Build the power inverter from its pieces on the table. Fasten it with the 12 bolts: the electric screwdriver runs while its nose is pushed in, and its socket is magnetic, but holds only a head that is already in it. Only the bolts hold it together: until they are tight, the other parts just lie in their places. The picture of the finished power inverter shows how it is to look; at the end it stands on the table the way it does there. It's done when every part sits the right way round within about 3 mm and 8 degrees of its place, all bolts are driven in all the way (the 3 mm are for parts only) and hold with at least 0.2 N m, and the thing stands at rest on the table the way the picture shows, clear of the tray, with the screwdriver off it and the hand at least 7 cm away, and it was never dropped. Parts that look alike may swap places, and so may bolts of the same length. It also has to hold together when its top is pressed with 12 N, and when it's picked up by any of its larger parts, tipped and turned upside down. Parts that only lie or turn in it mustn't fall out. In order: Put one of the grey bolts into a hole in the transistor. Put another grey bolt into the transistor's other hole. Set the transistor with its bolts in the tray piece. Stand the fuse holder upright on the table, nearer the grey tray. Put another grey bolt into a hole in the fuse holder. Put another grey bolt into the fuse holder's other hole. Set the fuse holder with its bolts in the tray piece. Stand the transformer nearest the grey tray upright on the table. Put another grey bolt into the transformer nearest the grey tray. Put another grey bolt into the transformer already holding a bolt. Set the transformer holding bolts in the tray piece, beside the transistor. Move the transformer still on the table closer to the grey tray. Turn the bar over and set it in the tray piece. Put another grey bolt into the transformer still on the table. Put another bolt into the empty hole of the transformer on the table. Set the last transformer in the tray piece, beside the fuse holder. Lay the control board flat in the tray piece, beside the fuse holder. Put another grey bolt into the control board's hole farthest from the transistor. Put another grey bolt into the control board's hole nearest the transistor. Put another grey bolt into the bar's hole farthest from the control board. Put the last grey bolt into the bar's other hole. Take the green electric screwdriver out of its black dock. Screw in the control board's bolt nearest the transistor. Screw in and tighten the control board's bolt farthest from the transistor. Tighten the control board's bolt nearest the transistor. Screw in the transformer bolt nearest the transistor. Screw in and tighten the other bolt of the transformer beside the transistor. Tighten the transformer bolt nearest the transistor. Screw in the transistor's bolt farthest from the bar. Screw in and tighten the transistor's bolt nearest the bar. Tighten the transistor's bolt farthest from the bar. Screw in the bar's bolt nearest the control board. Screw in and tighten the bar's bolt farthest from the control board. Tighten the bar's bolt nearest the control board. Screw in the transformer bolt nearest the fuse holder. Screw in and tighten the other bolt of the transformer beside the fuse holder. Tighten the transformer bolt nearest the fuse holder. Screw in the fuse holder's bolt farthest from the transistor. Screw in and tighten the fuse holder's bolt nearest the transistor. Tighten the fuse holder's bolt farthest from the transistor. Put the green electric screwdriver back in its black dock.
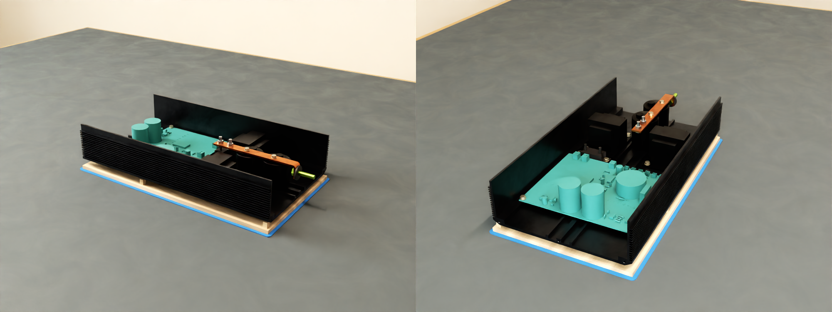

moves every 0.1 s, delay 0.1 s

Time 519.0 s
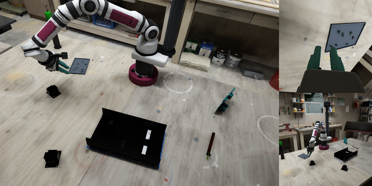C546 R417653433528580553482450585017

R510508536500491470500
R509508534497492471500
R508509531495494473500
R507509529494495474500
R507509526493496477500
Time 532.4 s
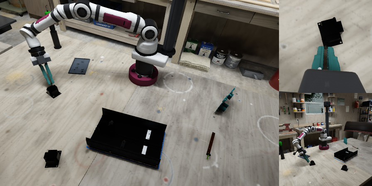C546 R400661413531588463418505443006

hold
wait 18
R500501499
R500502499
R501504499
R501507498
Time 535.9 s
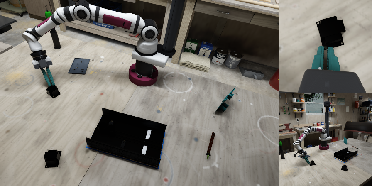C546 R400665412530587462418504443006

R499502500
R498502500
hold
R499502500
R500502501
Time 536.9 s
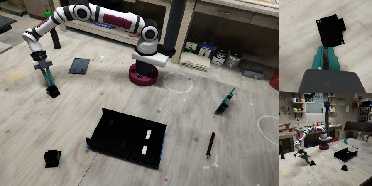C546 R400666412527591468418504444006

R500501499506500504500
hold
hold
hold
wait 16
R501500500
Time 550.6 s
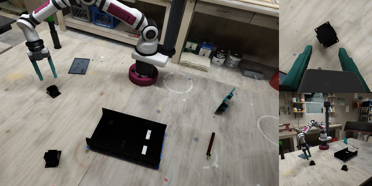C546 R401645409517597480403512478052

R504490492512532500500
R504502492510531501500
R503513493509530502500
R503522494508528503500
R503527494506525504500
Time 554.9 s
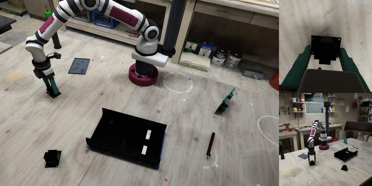C546 R404663402502600497420503560052

R500501500
hold
R500500500500500500482
hold
hold
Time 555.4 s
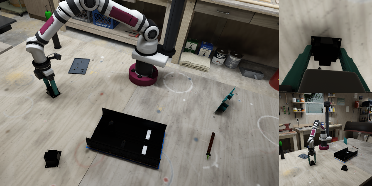C546 R404664402502600497420503560043

hold
hold
hold
R500500500500500500490
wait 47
R500498500
R500495500
R502490499500499500500
R506485497
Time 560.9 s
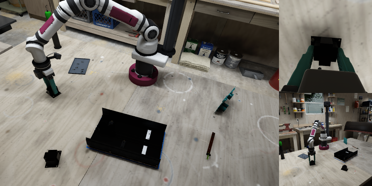C546 R404662402502600497420503559042

R514479492500498500500
R524477487500497500500
R533478482500496500500
R540480479500495499500
R544481477500494499500
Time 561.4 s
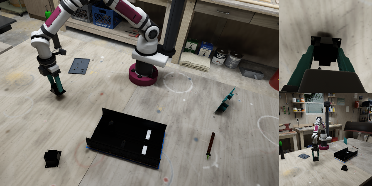C546 R418652394501600497416502554042

R546482476500494499500
R547484476500495499500
R547486476500495499500
R547487476500494499500
R548488476500494499500
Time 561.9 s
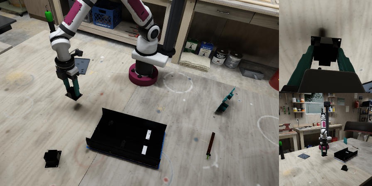C546 R442644382501600498411502545042

R548490476500494499500
R548491476499494499500
R548493476499494499500
R547495476500495499500
R547497475500495498500
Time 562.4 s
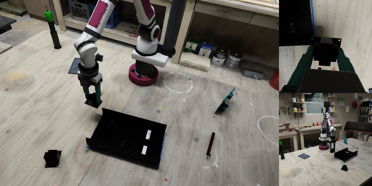C546 R467640369501600498407501536042

R549498475500494498500
R546501476499494499500
R541505479499495499500
R532510483499496499500
R522514489
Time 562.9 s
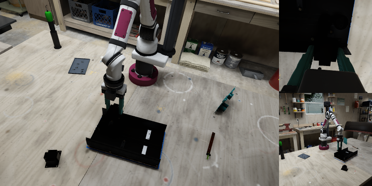C546 R489643357502600498404502527042

R512514493500499499500
R505511497
R501507499
hold
hold
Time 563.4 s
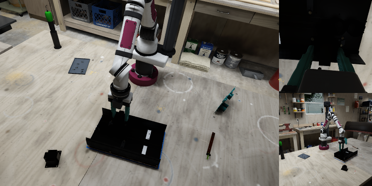C546 R492648355503600499403503526042

hold
hold
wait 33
R500499500
R500501500
R500504500
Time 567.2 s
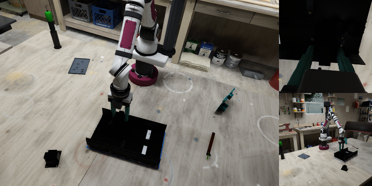C546 R492649355503600498403503526042

R500508500
R500511500
R500513500
R500513500
R500511500
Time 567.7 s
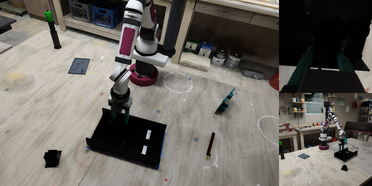C546 R492655355503600499403503526042

R500508500
R500505501
R500503500
R500501500
R500500500
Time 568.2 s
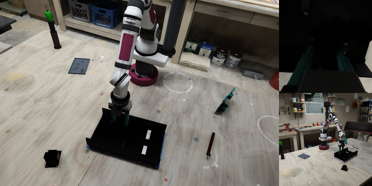C546 R492659355503600499403503526042

R500500500
R500501500
R500501501
hold
hold
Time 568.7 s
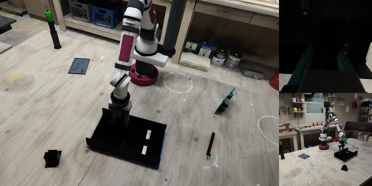C546 R492660356503600498403503526042

R500499500
R500500500
hold
hold
hold
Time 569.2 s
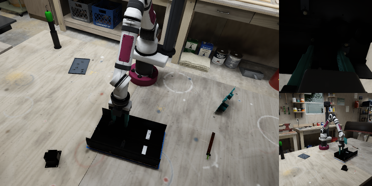C546 R492660356503600498403503526042

hold
hold
hold
hold
hold
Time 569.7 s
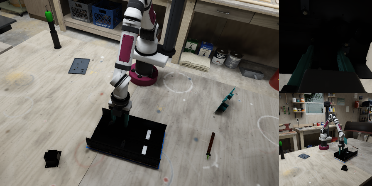C546 R492660356503600498403503526042

hold
hold
hold
hold
hold
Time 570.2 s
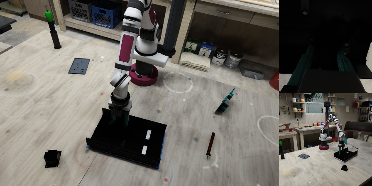C546 R492660356503600498403503526042

hold
hold
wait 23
R500501500500500500515
R500501500500500500506
hold
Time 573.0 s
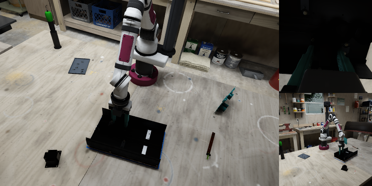C546 R492660356503600498403503526042

hold
hold
hold
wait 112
R500497500
R500493500
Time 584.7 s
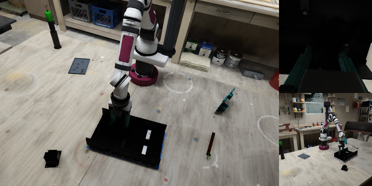C546 R492660356503600498403503526048

R500486500
R500478500
R498471498500498501500
R496467496500495501504
R489470492500488503500
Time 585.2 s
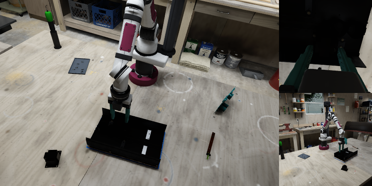C546 R491647355502600498403502522048

R481477487500481505500
R473487481500473507500
R467496476500466509500
R464501474502463510500
R463503474503462511500
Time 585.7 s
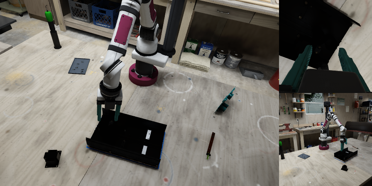C546 R477641345491600497405490471052

R462505474504462512500
R462507473506463512500
R463509473508463512500
R463511474509464513500
R463512474510464513500
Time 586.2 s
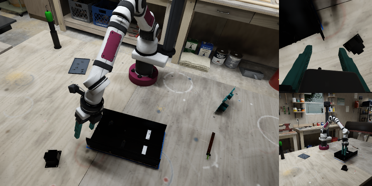C546 R457645333473596498448483416052

R464513474511465512500
R466514475512467512500
R470514477512471511500
R477512483510478509500
R484508489506485506500
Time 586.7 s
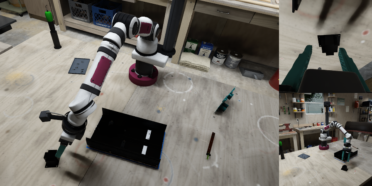C546 R440652322457590500501500400052

R492505494503492503500
hold
hold
R500500499499500501500
hold
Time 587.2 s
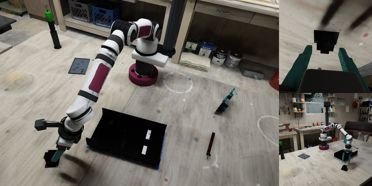C546 R438653320454589499508503400052

R500500500
hold
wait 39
R499501500
R498503500
R497506500
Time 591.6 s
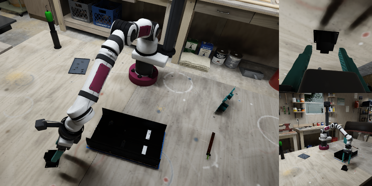C546 R437653320454589499508503400052

R496509500
R494511500
R494513500500501500500
R494513499
R493513499
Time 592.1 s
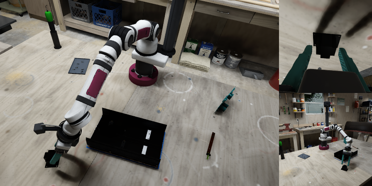C546 R435659320454589500507503400052

R493512499
R494511499
R495510499
R496507499
R497504500
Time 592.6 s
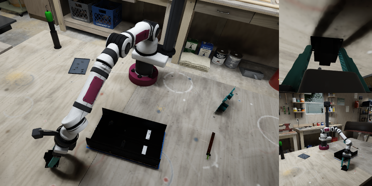C546 R432665320454589500507503400052

hold
hold
hold
R500500500500500500482
hold
hold
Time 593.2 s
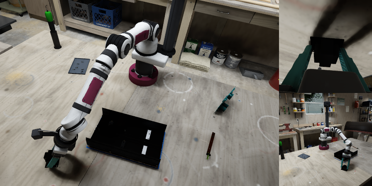C546 R431665320454589499507503400043

hold
hold
hold
hold
hold
R500500500
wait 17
R500499500
R500496500
R500491503500502499500
R499485509499506499500
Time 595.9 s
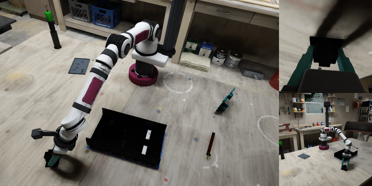C546 R431664320454589500506503400042

R498482519499512498500
R497482532499521497500
R496485543499529496500
R495489551499535495500
R495492555499538495500
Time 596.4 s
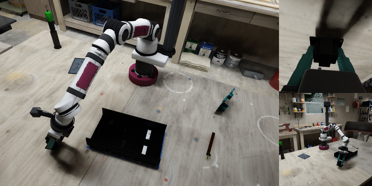C546 R430657338463592514465501406042

R496494557500540496500
R496495557501540498500
R496497557501540499500
R495500557502539499500
R496502556503539499500
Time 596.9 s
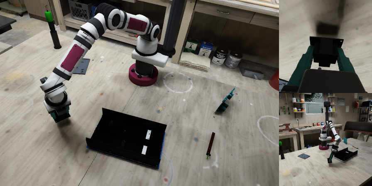C546 R428655367485593533412503452042

R496504556504539499500
R495505557505539500500
R496507555506537501500
R496508549507534501500
R497508540506528501500
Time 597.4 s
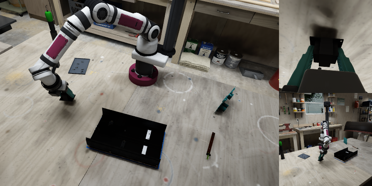C546 R426659395512590541402504519042

R498506528505519500500
R499503517503511500500
hold
hold
hold
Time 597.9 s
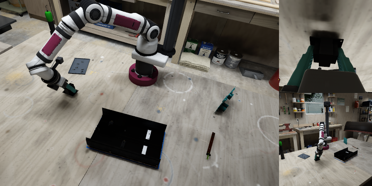C546 R426661403519589542407503537042

hold
hold
R500499500
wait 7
R500500500
R500502500
R499504499
R499505499
R499505500
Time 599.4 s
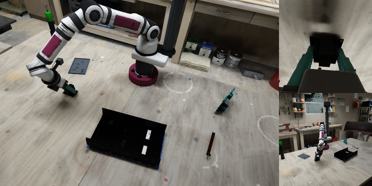C546 R425663403519589542407503537042

R500505500
R500504500
R501503500500500500514
R500501500500501500509
hold
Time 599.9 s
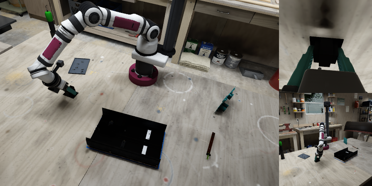C546 R425665403520589542407503537043

hold
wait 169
R500499500
R500496498
R499492496
R497487493
